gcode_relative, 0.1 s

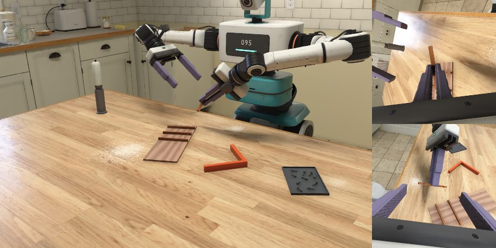R 440 -78 945, 0 80 -60, 100 0 0, 126. L 439 7 881, -1 -80 -60, -46 54 -71, 8. Base. Camera 1455 799 1275, -71 -62 -35, -65 76 -3

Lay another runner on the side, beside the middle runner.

T2 G91 G1 X-0.1 Y0.0 Z0.0 A0.5 B8.1 C6.6 S5.7
